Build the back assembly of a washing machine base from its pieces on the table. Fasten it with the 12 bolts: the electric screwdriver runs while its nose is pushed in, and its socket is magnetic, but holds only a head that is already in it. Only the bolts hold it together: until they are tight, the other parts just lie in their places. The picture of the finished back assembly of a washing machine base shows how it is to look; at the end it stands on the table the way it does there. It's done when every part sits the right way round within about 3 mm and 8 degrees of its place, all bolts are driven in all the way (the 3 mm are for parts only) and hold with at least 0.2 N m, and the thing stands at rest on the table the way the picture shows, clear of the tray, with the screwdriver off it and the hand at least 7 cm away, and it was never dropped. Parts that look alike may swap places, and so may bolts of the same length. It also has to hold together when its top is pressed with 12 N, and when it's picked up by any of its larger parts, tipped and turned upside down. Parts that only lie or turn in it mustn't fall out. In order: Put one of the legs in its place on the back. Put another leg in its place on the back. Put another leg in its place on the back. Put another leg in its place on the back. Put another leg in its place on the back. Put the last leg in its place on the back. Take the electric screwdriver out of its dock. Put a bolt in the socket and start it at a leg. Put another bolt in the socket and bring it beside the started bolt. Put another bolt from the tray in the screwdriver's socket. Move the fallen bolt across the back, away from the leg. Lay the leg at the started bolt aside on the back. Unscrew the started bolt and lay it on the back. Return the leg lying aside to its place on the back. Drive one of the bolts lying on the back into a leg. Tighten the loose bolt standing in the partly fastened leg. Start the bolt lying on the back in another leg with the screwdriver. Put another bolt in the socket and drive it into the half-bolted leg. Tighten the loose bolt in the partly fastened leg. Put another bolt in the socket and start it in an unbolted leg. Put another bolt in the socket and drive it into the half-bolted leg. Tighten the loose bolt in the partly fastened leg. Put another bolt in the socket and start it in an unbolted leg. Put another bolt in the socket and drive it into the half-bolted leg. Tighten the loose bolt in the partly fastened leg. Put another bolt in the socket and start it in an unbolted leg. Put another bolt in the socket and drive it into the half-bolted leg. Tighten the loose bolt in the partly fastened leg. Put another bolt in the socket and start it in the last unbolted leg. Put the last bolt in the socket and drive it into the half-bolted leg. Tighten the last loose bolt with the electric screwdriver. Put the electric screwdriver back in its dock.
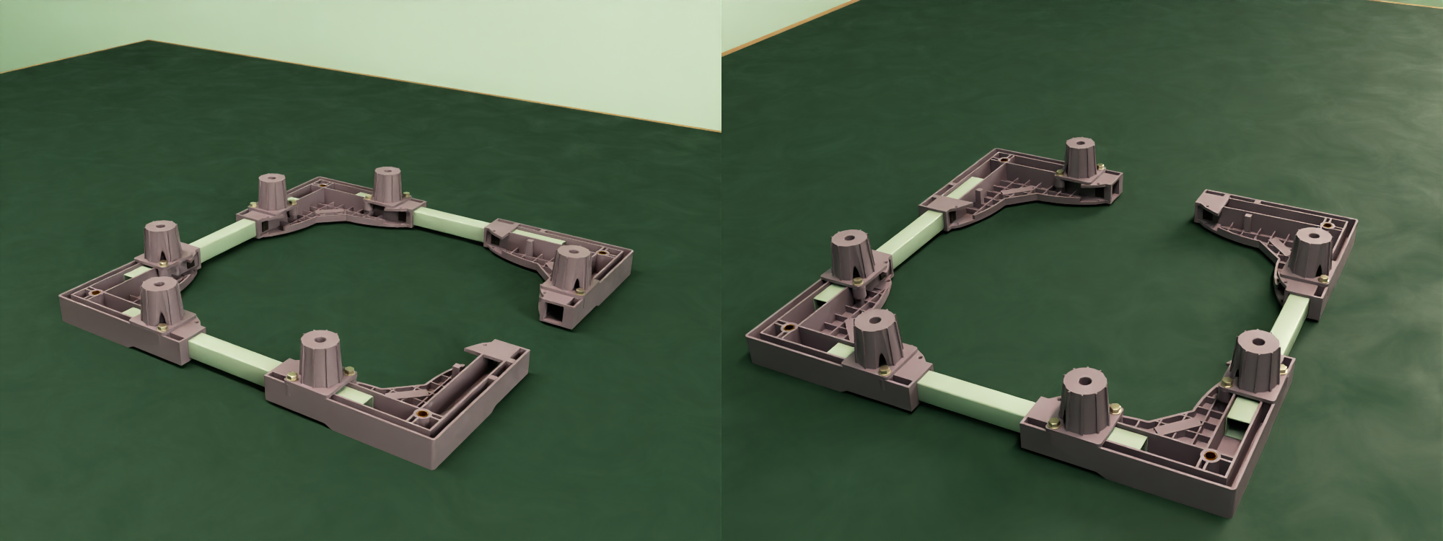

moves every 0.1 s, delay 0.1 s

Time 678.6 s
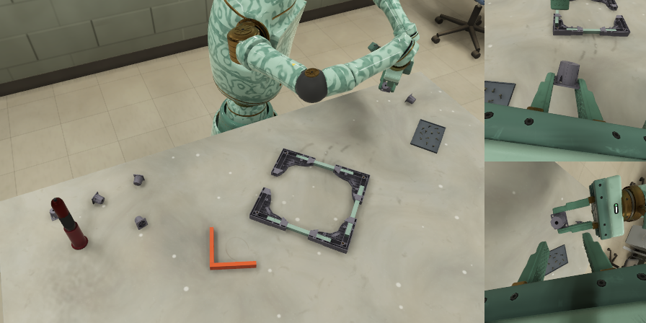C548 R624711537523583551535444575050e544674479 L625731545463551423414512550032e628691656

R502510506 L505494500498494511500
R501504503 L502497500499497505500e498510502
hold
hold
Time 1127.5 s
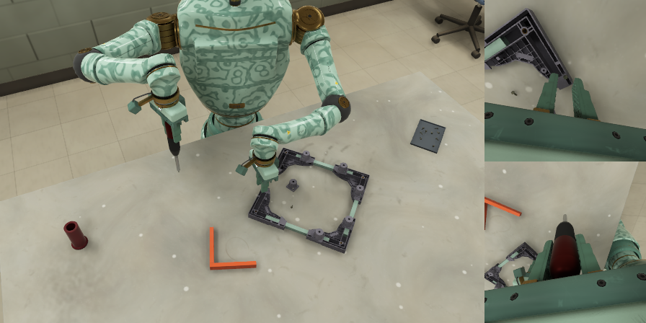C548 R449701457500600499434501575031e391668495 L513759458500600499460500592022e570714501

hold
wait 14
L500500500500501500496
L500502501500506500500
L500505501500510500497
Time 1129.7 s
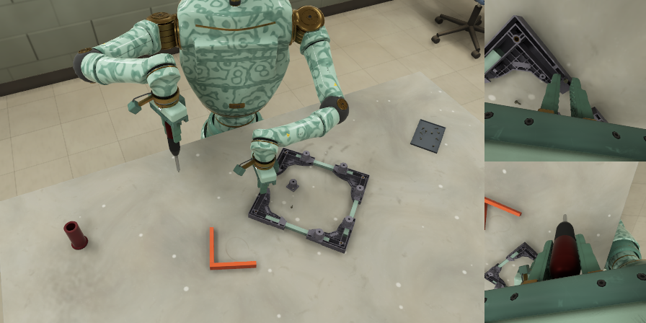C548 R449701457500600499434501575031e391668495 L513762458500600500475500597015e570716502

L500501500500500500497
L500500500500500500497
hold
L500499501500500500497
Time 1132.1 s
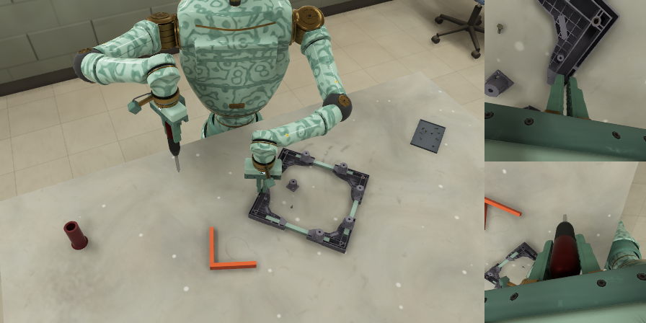C548 R449701457500600499434501575031e391668495 L512763458500600501400501496006e571711500

L500499501500455500500
L500499501500455500500
L500499501500454500500
L500499501500454500500
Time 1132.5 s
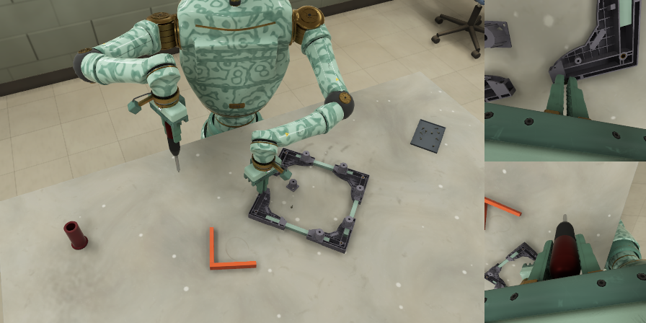C548 R449701457500600499434501575031e391668495 L511763458500600501426500433006e572708499

L500499501500454500500
L500499501500454500500e500496499
L500499501500454500500
L500499501500455500500
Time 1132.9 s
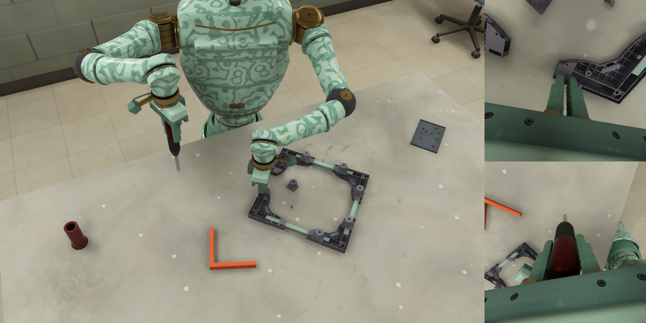C548 R449701457500600499434501575031e391668495 L511763457500600500487500401006e572705498

L500499501500455500500
L500499501500454500500
L500499501500454500500
L500499501501454500500
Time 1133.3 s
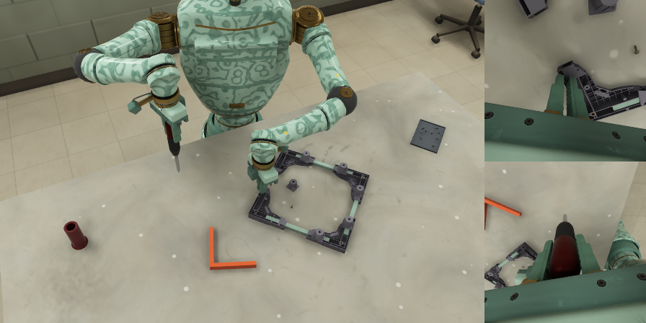C548 R449701457500600499434501575031e391668495 L512763457500600500553500415006e573702497

L500500501501455500500
L500500501500454500500
L500500501500454500500
L501500501500454500500
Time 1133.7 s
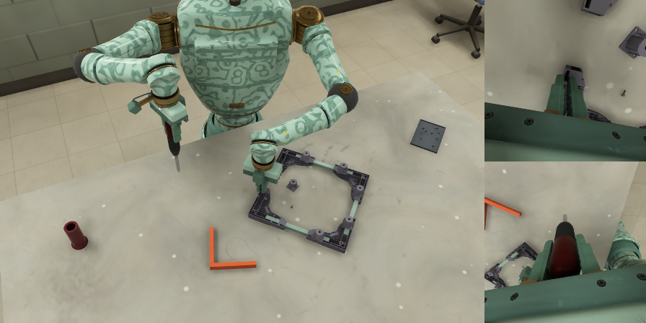C548 R449701457500600499434501575031e391668495 L512763457500600500595500469006e572699496

L501500501500454500500
L501500501500455500500
L500500501500454500500
L500500501500460500500
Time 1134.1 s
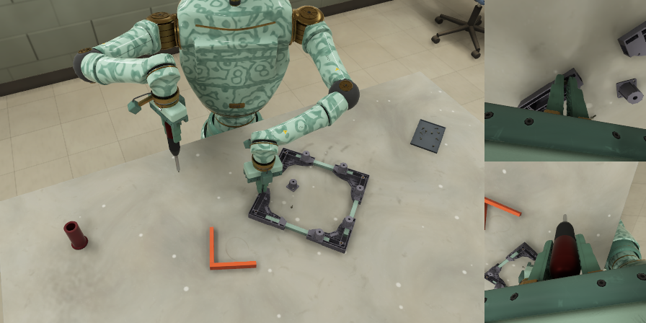C548 R448701457500600499434501575031e391668495 L513763457500600500593500538006e573695495

L500500501500478500500
L500500501500493500510
hold
hold
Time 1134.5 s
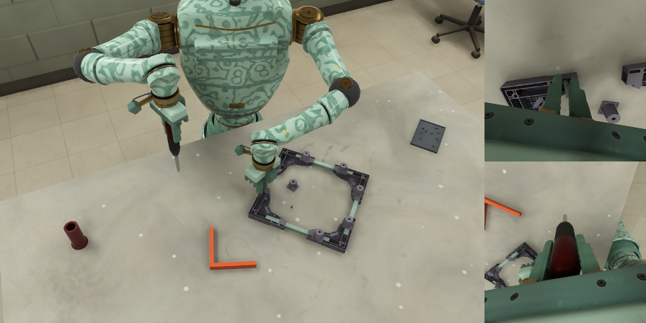C548 R449701457500600499434501575031e391668495 L513763457500600500572500570016e572693495

hold
hold
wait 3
L500499501500507500500
L500499501500527500500
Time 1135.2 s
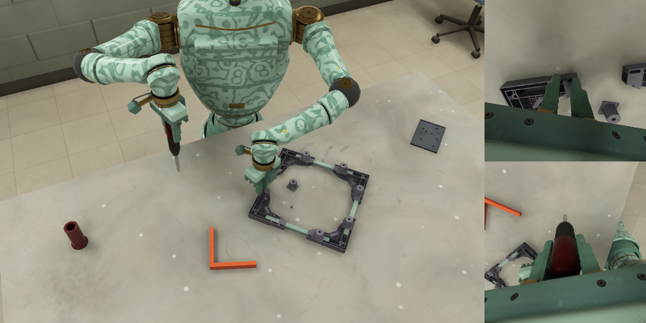C548 R449701457500600499434501575031e391668495 L513763457500600500573500568016e572693495

L500499501499545500500
L501500501500552500500
L501499501500552500500
L500499500500553500500
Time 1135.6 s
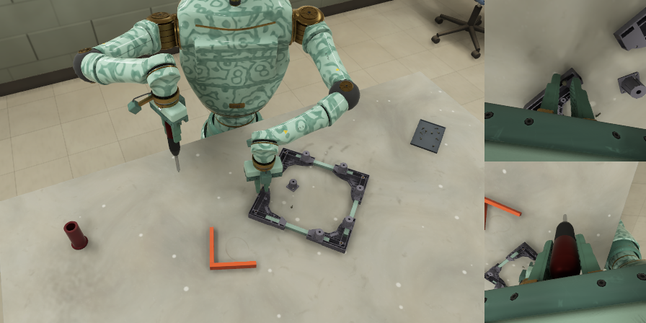C548 R449701457500600499434501575031e391668495 L513763457499600500600501509016e573696496

L499500500500553500500
L499500501500553500500
L500499501499553500500
L500499501499553500500
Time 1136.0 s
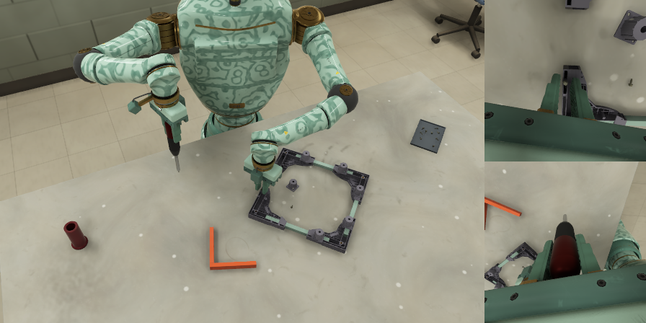C548 R449701457500600499434501575031e391668495 L512763457499600501576501434016e573700497

L501500501500553500500
L500499500500553500500
L500499500500553500500
L500499501499552500500
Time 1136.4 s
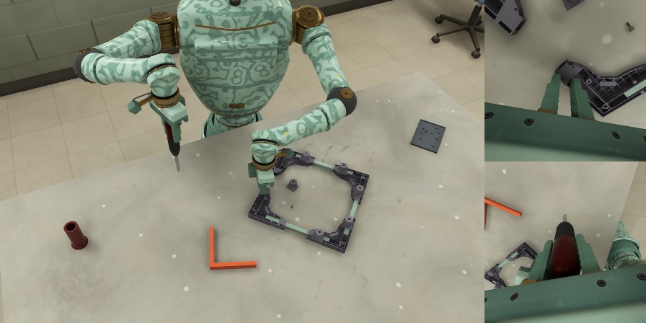C548 R449701457500600499434501575031e391668495 L512763457499600501504501400016e573704498

L500500501499552500500
L500500501500553499500e497512503
L500500501500553500500
L500500501500553500500
